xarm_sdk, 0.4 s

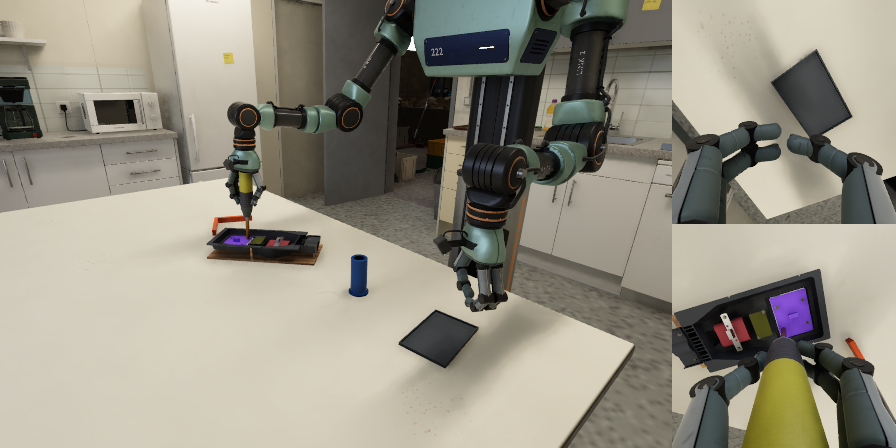R 536 -394 915, 2 -7 -100, 50 -86 7, 28, tips 0 -24 146, 12 21 146, -12 21 146. L 456 290 873, 0 -2 -100, -48 -88 1, 5, tips 0 12 129, 12 -11 131, -12 -10 130. Base. Camera 984 568 1221, -59 -73 -35, -78 63 0
right.set_servo_cartesian([536.3, -393.9, 915.4, 176.2, 0.9, 30.1])
right.set_gripper_position(189)
right.move_thumb(0.0, -24.2, 145.6)
right.move_index(11.5, 20.8, 145.7)
right.move_middle(-11.5, 20.9, 145.8)
left.set_servo_cartesian([456.1, 289.8, 872.8, 179.2, -0.5, -28.4])
left.set_gripper_position(33)
left.move_thumb(0.0, 11.5, 129.1)
left.move_index(11.5, -10.8, 130.6)
left.move_middle(-11.5, -10.3, 130.3)
base.move(0.0, 0.0, 0.0)

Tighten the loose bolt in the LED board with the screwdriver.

right.set_servo_cartesian([518.6, -366.2, 908.4, 161.7, 0.8, 29.9])
right.set_gripper_position(88)
right.move_thumb(0.0, -0.2, 136.6)
right.move_index(11.5, -0.2, 137.6)
right.move_middle(-11.5, 3.5, 139.3)
left.set_servo_cartesian([455.9, 289.8, 873.0, 179.2, -0.4, -28.4])
left.set_gripper_position(35)
left.move_thumb(0.0, 12.0, 129.2)
left.move_index(11.5, -10.9, 130.5)
left.move_middle(-11.5, -10.4, 130.2)
